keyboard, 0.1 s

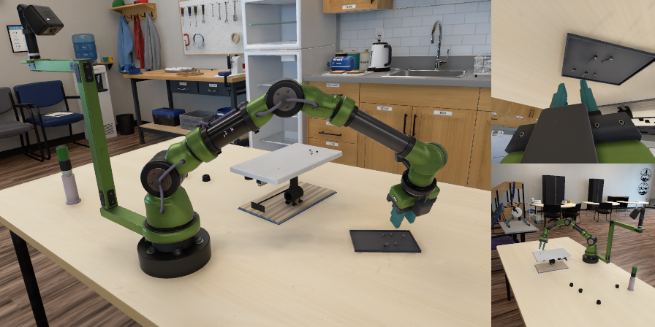R 356 446 838, 2 87 50, -96 16 -24, 28. Camera 1258, -2 32 95, 100 6 0

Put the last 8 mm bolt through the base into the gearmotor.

> s1 i4 e4
